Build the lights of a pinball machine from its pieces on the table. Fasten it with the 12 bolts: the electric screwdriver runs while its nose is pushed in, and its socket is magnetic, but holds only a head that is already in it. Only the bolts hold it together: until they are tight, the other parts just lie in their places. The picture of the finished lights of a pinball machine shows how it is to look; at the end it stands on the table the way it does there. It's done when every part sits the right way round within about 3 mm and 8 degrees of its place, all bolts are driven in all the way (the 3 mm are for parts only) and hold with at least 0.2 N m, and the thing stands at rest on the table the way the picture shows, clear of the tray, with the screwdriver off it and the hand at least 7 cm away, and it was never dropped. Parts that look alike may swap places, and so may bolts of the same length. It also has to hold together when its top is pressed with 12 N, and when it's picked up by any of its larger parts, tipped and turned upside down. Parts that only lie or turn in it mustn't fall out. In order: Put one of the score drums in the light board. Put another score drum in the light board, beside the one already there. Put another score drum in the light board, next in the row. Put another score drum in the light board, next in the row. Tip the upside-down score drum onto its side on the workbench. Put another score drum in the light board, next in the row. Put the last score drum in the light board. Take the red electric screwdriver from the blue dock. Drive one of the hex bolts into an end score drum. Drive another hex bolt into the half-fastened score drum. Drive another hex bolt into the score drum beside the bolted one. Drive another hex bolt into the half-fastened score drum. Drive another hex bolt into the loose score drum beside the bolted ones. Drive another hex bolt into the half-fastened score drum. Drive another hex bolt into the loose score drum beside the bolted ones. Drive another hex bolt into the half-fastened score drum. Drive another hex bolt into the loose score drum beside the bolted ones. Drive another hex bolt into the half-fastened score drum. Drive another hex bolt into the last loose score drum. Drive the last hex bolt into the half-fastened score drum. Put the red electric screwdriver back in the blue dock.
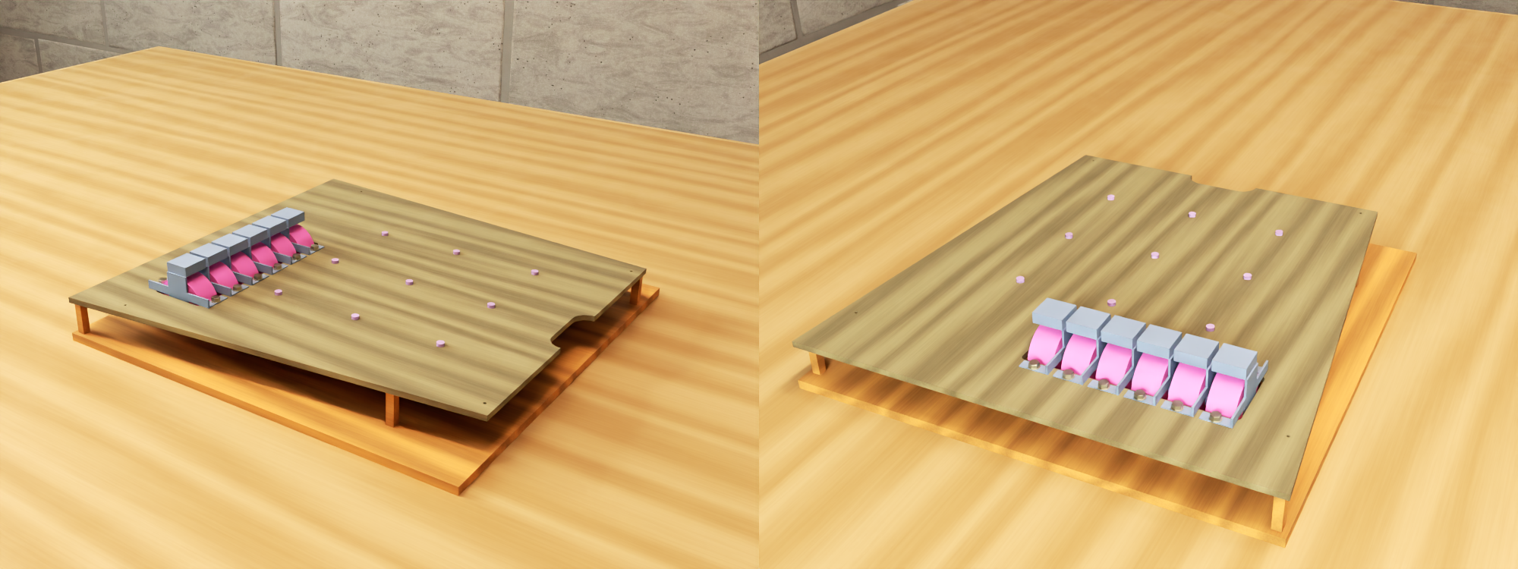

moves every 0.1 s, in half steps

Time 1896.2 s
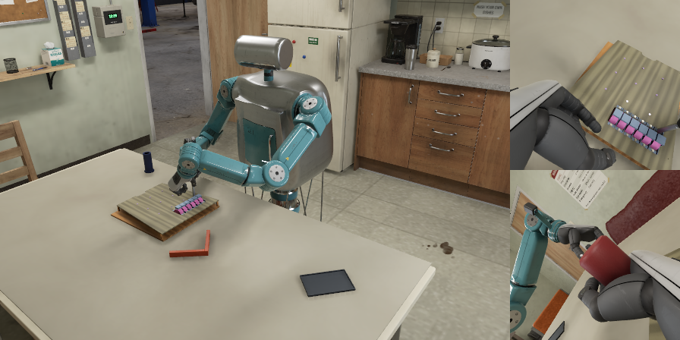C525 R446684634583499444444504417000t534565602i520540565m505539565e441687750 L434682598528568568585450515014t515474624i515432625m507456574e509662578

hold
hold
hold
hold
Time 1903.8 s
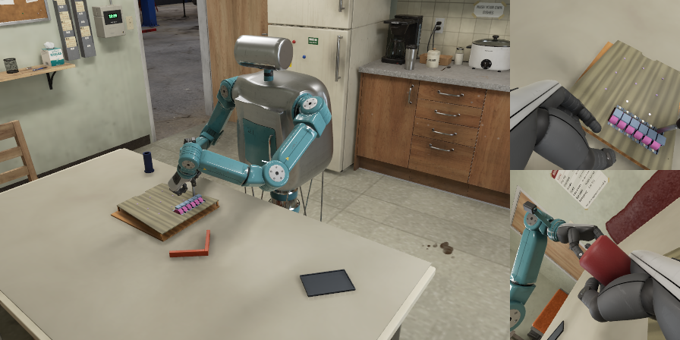C525 R446685634583500444444503417000t534565602i521539565m506539565e441687750 L434681598528568568585450515014t515474624i515432625m507456574e509662578

hold
hold
Rm499508492
Ri500509493
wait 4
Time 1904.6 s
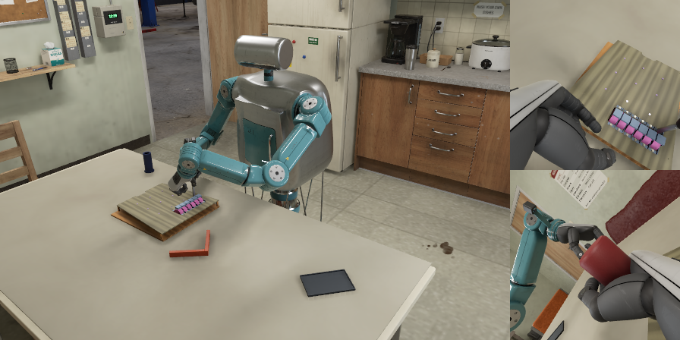C525 R446685634583500444444504417000t534565602i520540566m505539565e441687750 L434681598528568568585450515014t515474624i515432625m507456574e509662578

hold
hold
Ri502509492
Rm501508492
hold
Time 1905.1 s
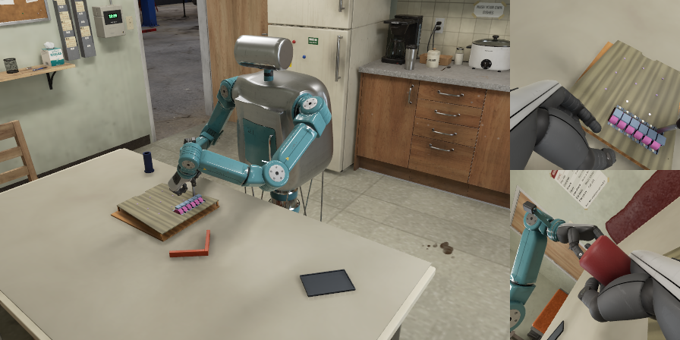C525 R446685634583500444444503417000t534565602i520540565m506539565e441687750 L434681598528568568585450515014t515474624i515432625m507456574e509662578

hold
hold
hold
hold
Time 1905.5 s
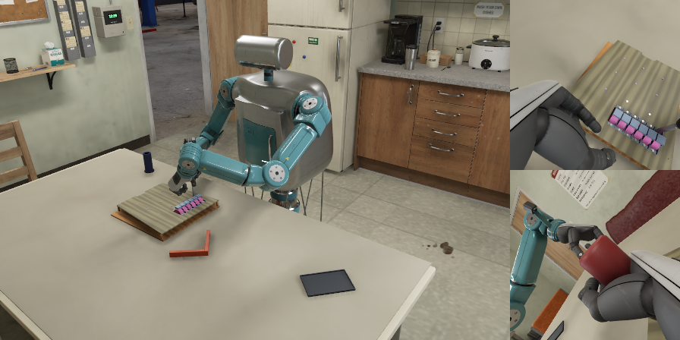C525 R446685634583500444444503417000t534565602i521540565m506539565e441687750 L434681598528568568585450515014t515474624i515432625m507456574e509662578

hold
hold
Rm499507491
hold
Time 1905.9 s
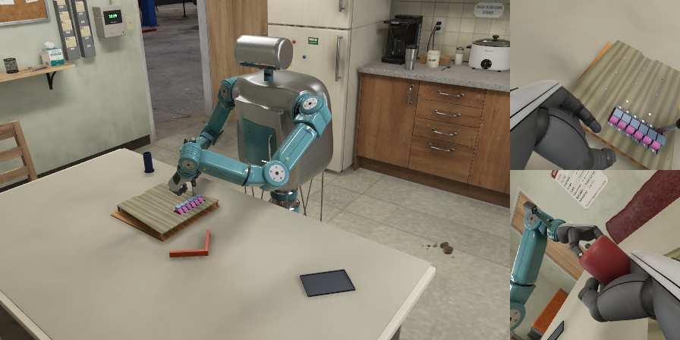C525 R446685634583500444444503417000t534565602i521540565m505539565e441687750 L434681598528568568585450515014t515474624i515432625m507456574e509662578

hold
Ri500509492
hold
Rm500508492
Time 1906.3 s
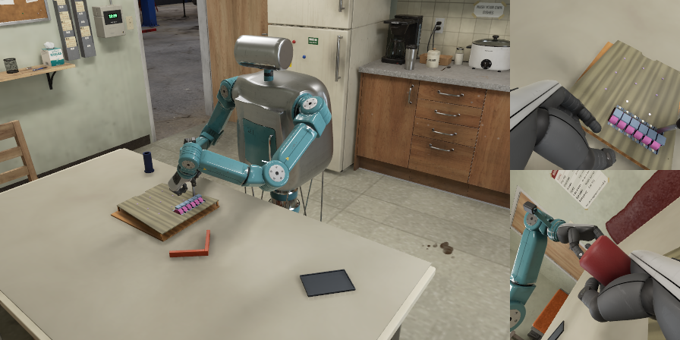C525 R446684634583499444444503417000t534565602i520539565m505539565e441687750 L435681598528568568585450515014t515474624i515432625m507456574e509662578

hold
hold
hold
Ri501509492
hold
hold
hold
Ri502509492
hold
hold
hold
hold
Ri501509493
hold
hold
Rm501508492
hold
hold
Rm500508492
hold
hold
hold
hold
hold
Rm499508492
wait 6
Ri500509492
Rm500508492
hold
hold
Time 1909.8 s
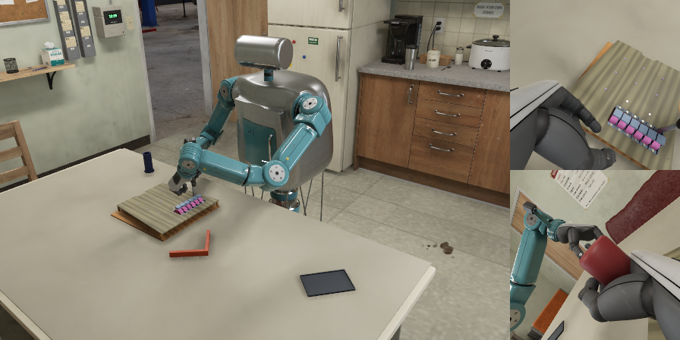C525 R446685634583500444444504417000t534565602i520540565m505539565e441687750 L434681598528568568585450515014t515474624i515432625m507456574e509662578

Ri501509492
hold
hold
hold
hold
Ri502509492
Rm501508492
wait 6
Rm499508492
hold
hold
hold
hold
Ri501509492
hold
hold
R500502500
R502494500
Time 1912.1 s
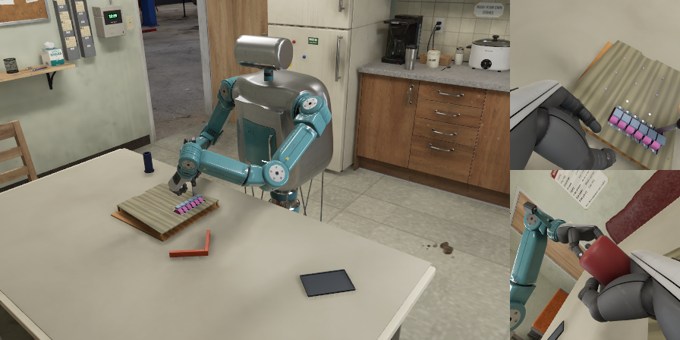C525 R446684634583500444444503417000t534565602i520539565m505539565e441687750 L434682598528568568585450515014t515474624i515432625m507456574e509662578

R502478500
R498458500
R498434500i501509492
R500420502
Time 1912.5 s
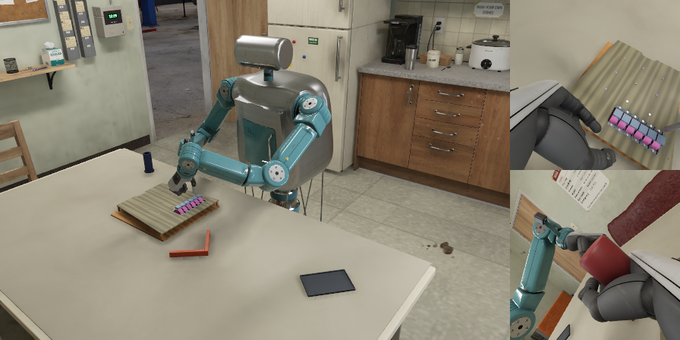C525 R446674634583498444444504417000t534565602i520539565m505539565e437684751 L434681598528568568585450515014t515474624i515432625m507456574e509662578

R501420506m501508492
R499442520
R498466527
hold
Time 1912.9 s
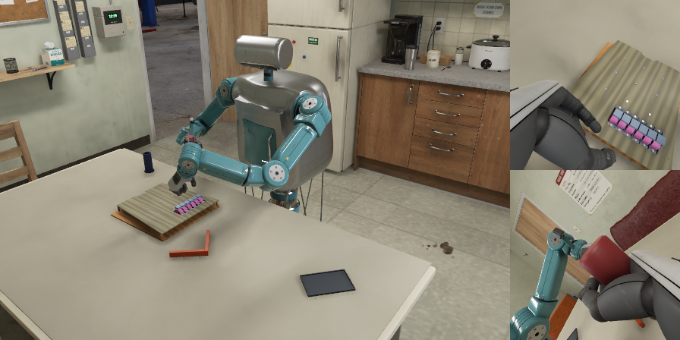C525 R445663638583498444444504417000t534565602i520539565m506539565e430677756 L434681598528568568585450515014t515474624i515432625m507456574e509662578

R501496504
hold
Rm500508492
hold
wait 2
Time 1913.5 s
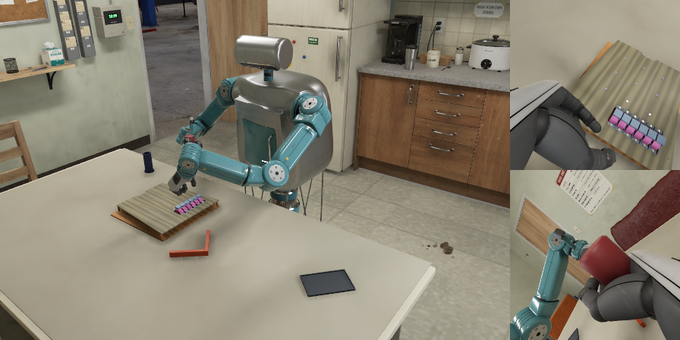C525 R445663638583498444444504417000t534565602i520539565m506539565e430677756 L434682598528568568585450515014t515474624i515432625m507456574e509662578

B501497498
B504487491
B507473481
B510459472
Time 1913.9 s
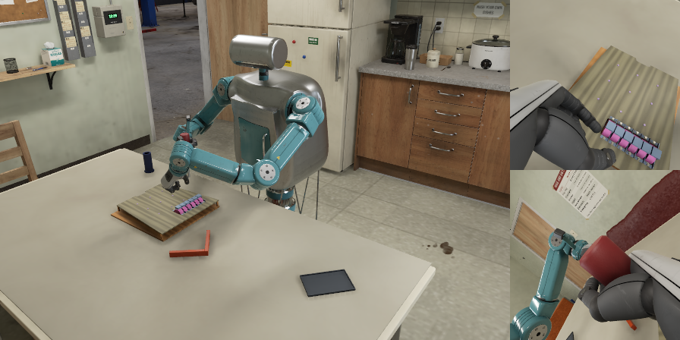C525 R437663646580498440441504420000t534565602i520539565m506539565e428677762 L424682606530568567586450512014t515474624i515432625m507456574e501662582

Ri501509493 B513450467
Rm499508492 B514447465
B513450466
B510457471
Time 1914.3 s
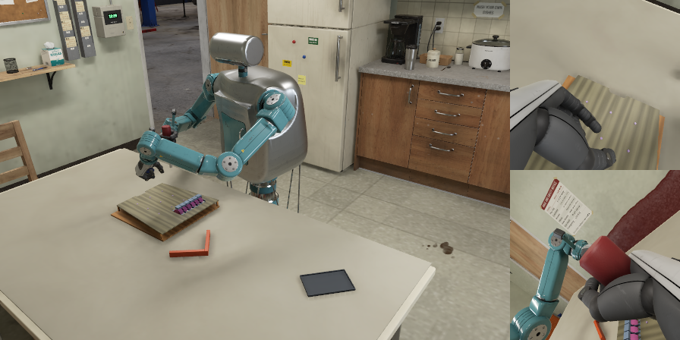C525 R414663670574498432432504426000t534565602i520540566m505539565e417677786 L397682631538568563586450503014t515474624i515432625m507456574e471662599

B508468478
B504483488
B503493494
Rm501508492 B506488492
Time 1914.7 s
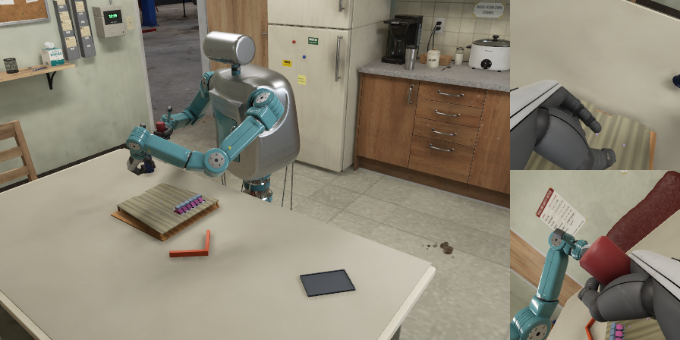C525 R407663678571498430430504429000t534565602i520540566m505539565e414677796 L389681640540568562586450500014t515474624i515432625m507456574e459662607

B511475483
B517461473
B520452467
Ri501509492 B522448466
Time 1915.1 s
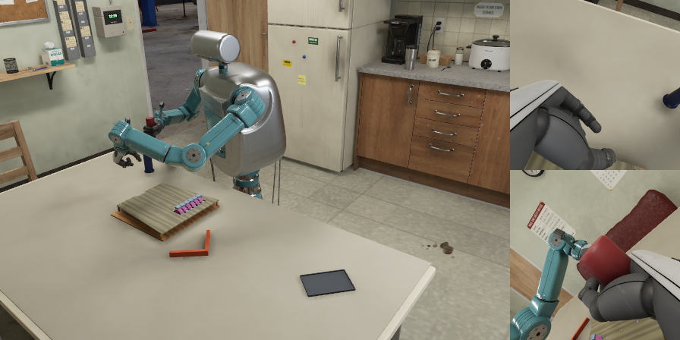C525 R389663697565498424424504435000t534565602i520540566m506539565e407677812 L368682661545568558586450492014t515474624i515432625m507456574e438662620

B521451467
B518458471
B513469479
B507483488
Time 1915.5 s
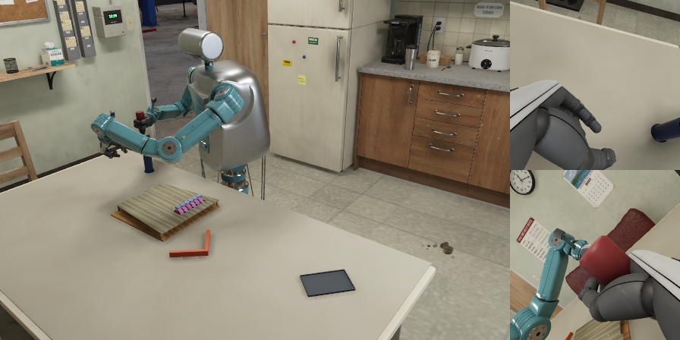C525 R373663718559497419419504441000t534565602i520540565m506539565e400677832 L349682683550568554585449486014t515474624i515432625m507456574e414662638

hold
R503498495
hold
hold
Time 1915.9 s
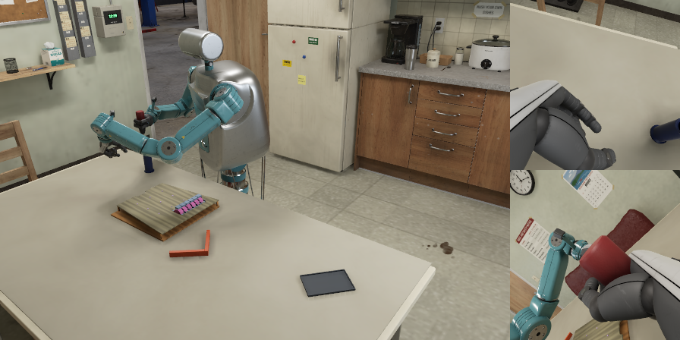C525 R374663717559498419419504441000t534565602i520540565m506539565e400677833 L349682683549568554585450485014t515474624i515432625m507456574e413662639

Rm500508492
hold
Ri502509492
hold
hold
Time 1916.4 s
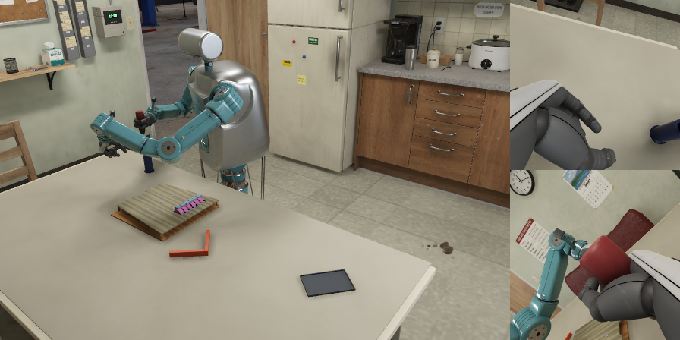C525 R373663717558498419419504441000t534565602i521539565m506539565e400677833 L349682683549568554585450485014t515474624i515432625m507456574e413662639

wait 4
Ri501509492
hold
Rm499508492
hold
hold
hold
Rm500508492
hold
hold
hold
Ri501509493m501508492
hold
hold
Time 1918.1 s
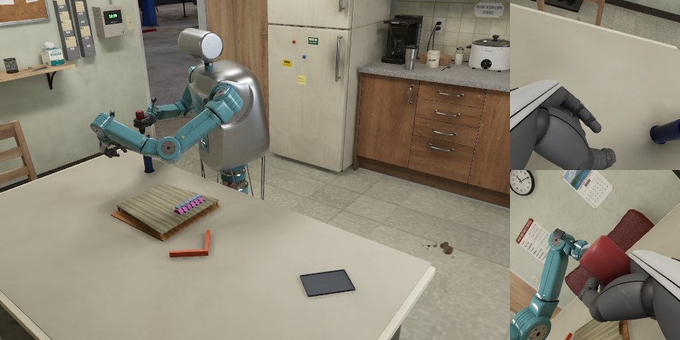C525 R373663717558498419419504441000t534565602i520540565m506539565e400677833 L349682683549568554585450485014t515474624i515432625m507456574e413662639

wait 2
R500500500
R502504500
R502510502
R502512502
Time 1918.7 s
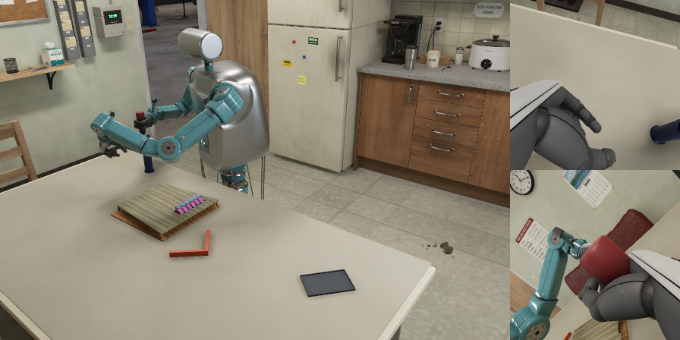C525 R374665718558498419419504441000t534565602i520540565m506539565e400678833 L349682683549568554585450485014t515474624i515432625m507456574e413662639

R502510502
R504510499
R502510500
R502512502m499508492
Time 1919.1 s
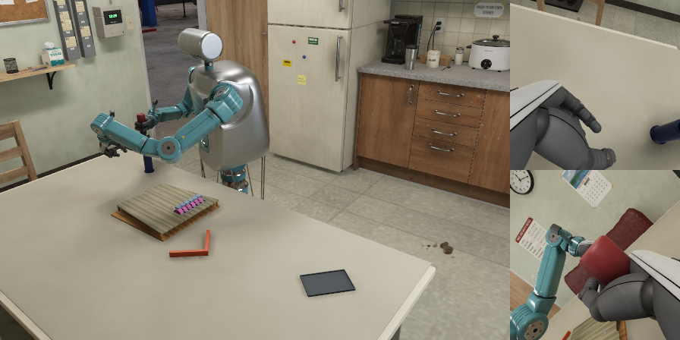C525 R374667718558498419419504441000t534565602i520540565m506539565e402679832 L349682683549568554585450485014t515474624i515432625m507456574e413662639

R502512502
R502510500
R502510500
R502512500
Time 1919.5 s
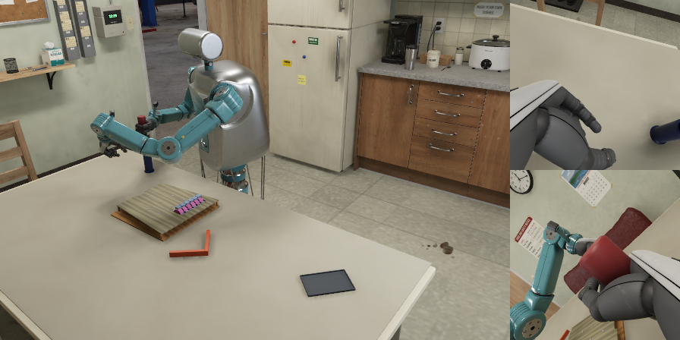C525 R375670718558498419419504441000t534565602i520540565m505539565e404680832 L349682683549568554585450485014t515474624i515432625m507456574e413662639

R500512500
R500510500
R500510502i501509492m501508492
R500510502
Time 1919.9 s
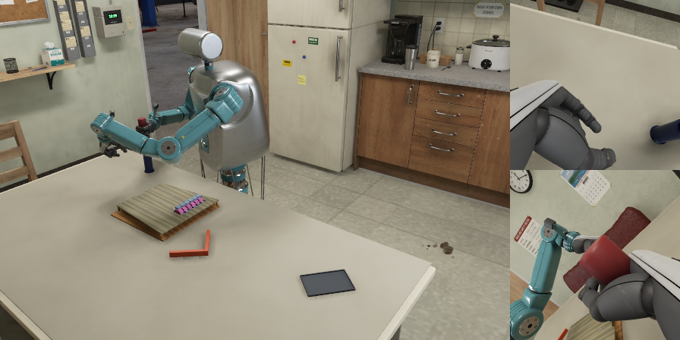C525 R375672718558498419419504441000t534565602i520540565m505539565e406682831 L349682683549568554585450485014t515474624i515432625m507456574e413662639

R500512500
R500512500
R500510500
R500510500
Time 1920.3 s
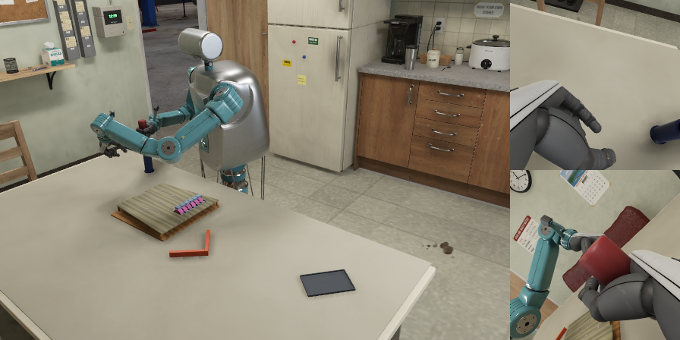C525 R375675718559498419419504441000t534565602i520539565m506539565e407683830 L349682683549568554585450485014t515474624i515432625m507456574e413662639

R500510500
R500510500
R500512500
R500512500m500508492
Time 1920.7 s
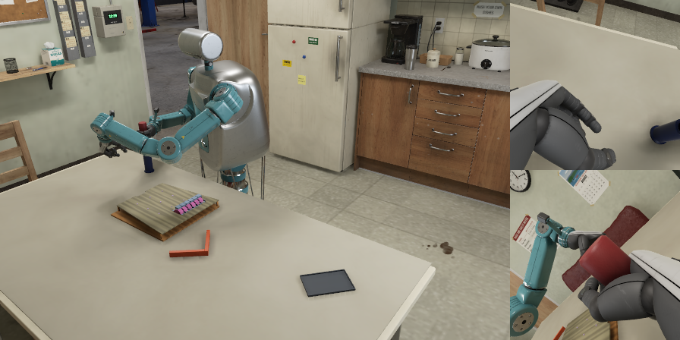C525 R375677718558498419419504442000t534565602i520539565m506539565e408684829 L349682683549568554585450485014t515474624i515432625m507456574e413662639

R500510502
R502510502
R502512500
R500512500
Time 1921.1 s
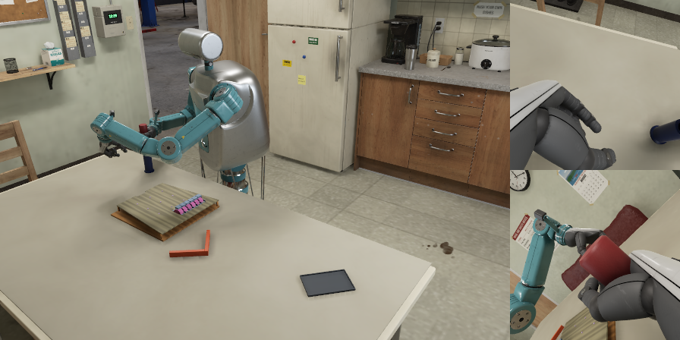C525 R375680718558498419419504442000t534565602i520539565m506539565e410685829 L349682683549568554585450485014t515474624i515432625m507456574e413662639

R500510500m499508492
R500510500
R500512500
R500512500
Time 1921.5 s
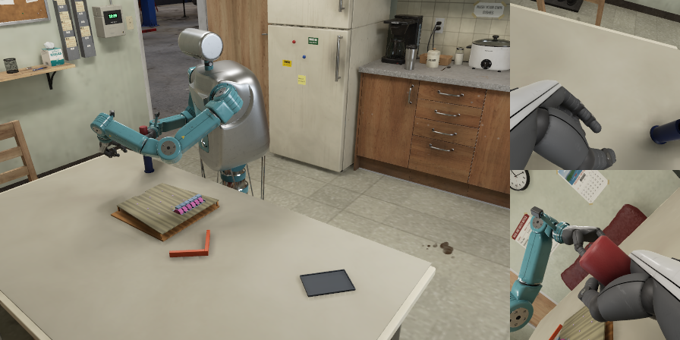C525 R375682718558498419419504441000t534565602i520539565m505539565e411686828 L349682683549568554585450485014t515474624i515432625m507456574e413662639

R500510500
R500510500
R500512502m501508492
R500512502
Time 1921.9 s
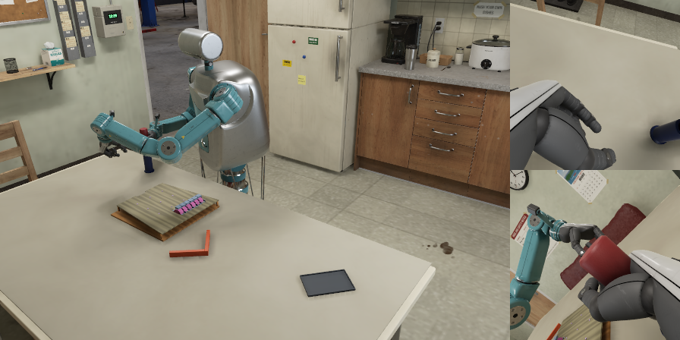C525 R375685718558498419419504441000t534565602i520539565m505539565e412687827 L349682683549568554585450485014t515474624i515432625m507456574e413662639

R500510500
R500510500
R502510500
R500510500i501509493
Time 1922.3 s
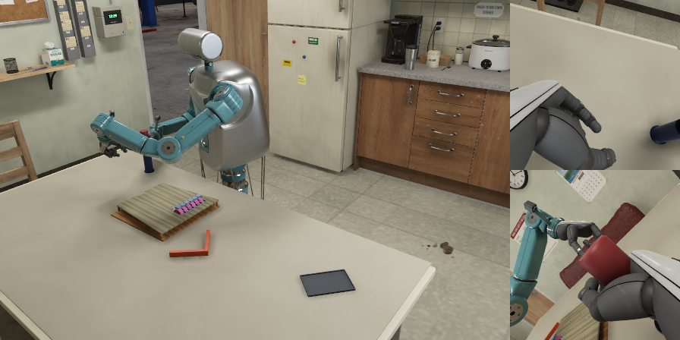C525 R375687718558498419419504441000t534565602i520539565m506539565e414688826 L349682683549568554585450485014t515474624i515432625m507456574e413662639

R500510500
R500510500
R500510500
R500512500
